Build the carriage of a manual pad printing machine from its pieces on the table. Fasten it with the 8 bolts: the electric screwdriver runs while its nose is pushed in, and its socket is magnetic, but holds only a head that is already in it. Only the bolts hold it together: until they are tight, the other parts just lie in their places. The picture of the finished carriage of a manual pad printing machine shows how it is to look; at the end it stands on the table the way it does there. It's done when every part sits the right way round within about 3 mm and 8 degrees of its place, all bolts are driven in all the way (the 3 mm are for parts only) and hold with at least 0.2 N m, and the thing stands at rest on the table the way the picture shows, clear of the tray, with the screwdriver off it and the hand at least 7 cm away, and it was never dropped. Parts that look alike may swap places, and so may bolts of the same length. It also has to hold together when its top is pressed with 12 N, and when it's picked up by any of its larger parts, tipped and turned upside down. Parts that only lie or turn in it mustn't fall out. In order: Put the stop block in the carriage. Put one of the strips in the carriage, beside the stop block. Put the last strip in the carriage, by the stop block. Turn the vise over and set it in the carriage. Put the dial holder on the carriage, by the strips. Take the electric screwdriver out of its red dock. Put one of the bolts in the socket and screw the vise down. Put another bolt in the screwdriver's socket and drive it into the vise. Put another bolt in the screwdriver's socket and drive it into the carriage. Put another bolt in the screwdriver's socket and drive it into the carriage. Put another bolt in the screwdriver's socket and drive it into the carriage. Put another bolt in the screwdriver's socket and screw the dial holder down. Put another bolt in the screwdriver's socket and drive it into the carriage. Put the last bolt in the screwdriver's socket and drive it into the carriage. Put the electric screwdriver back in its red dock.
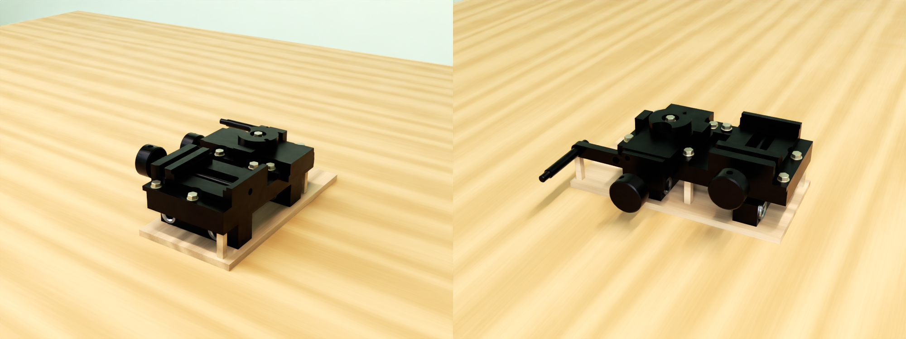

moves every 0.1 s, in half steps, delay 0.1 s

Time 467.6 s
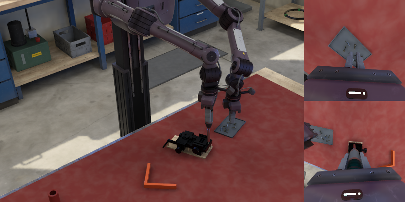C534 R548771612501600500467500405034e482662625 L579806652500600500507500400010e583705719

hold
R496496502
R496496502499500502500
hold
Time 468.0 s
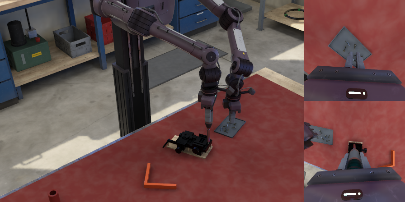C534 R547771612501600500468500405034e482662625 L579806652500600500507500400010e583705719

hold
hold
hold
hold
hold
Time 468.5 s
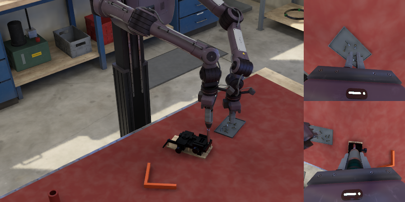C534 R547771612501600500468500405034e482662625 L579806652500600500507500400010e583705719

hold
hold
R496498502
R496502502
R495508501
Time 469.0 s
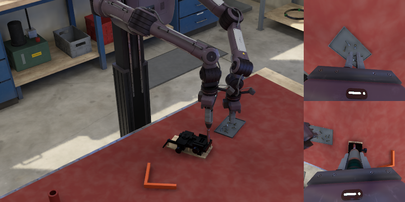C534 R548771612501600500467500405034e483663625 L579806652500600500507500400010e583705719

R495510501
R495510501
R495514501
R495514501
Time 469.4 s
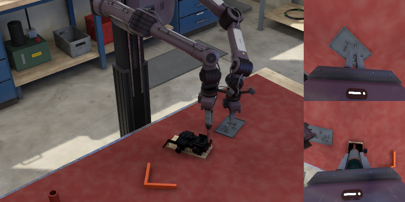C534 R548773612501600500467500405034e483664625 L579806652500600500507500400010e583705719

hold
R495512501
R495514501
R495516501
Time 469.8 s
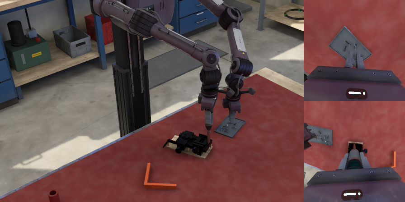C534 R548774612501600500467500405034e484664626 L579806652500600500507500400010e583705719

hold
hold
hold
hold
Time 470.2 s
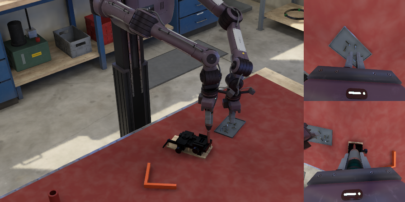C534 R548774612501600500467500405034e484665626 L579806652500600500507500400010e583705719

R492516502
hold
hold
hold
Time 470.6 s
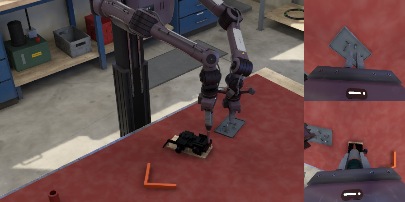C534 R548774612501600500467500405034e484665626 L579806652500600500507500400010e583705719

hold
R495516501
hold
hold
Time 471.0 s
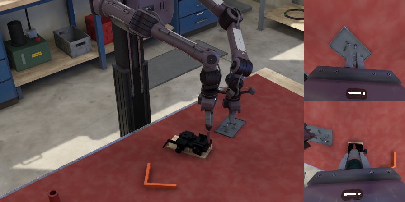C534 R548774612501600500467500405034e484665626 L579806652500600500507500400010e583705719

hold
hold
R492516502
hold
